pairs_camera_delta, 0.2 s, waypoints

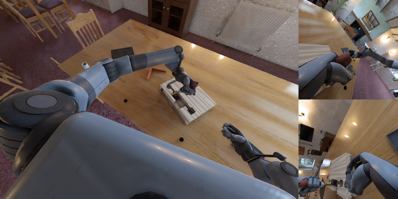R 378 137 523, -75 -59 30, 54 -29 79, 0, tips 18 39 107, 24 50 109, 6 43 72, -13 41 64. L 200 -16 516, -15 93 -33, -94 -24 -26, 0, tips 38 -59 105, 24 -37 70, 6 -36 69, -13 -33 63. Base. Head 21 62. Camera 647, 0 -47 -88

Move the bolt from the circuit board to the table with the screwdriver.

R: position x=+0 y=+0 z=+0 thumb thumb_x=+0 thumb_y=+0 thumb_z=+0 index index_x=+0 index_y=+0 index_z=+0 middle middle_x=+0 middle_y=+0 middle_z=-1 ring ring_x=+0 ring_y=+0 ring_z=+0 | L: position x=+0 y=+0 z=+0 rotation rx=+0.2 ry=+0.0 rz=-0.1 thumb thumb_x=-1 thumb_y=-3 thumb_z=-2 index index_x=-2 index_y=-8 index_z=-13 middle middle_x=+3 middle_y=-11 middle_z=-9 ring ring_x=+2 ring_y=-11 ring_z=-10 | base forward=+0 left=+0 turn_left=+0.0
